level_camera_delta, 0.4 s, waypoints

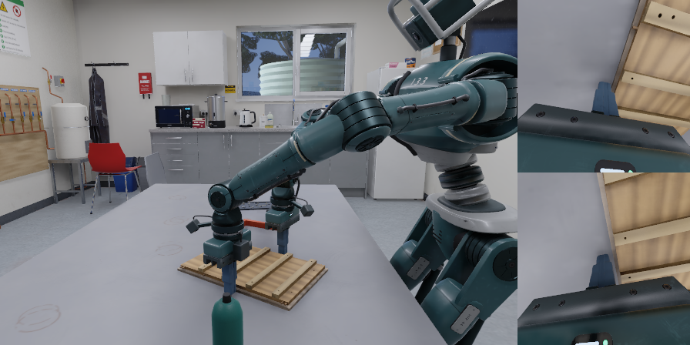R 63 388 872, 0 100 0, -55 0 -83, 0. L -67 387 676, 1 100 0, 55 0 84, 0. Base. Camera 404, 0 19 98, 100 1 0

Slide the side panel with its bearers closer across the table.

R497502495500500500500 L503501503 B500500500
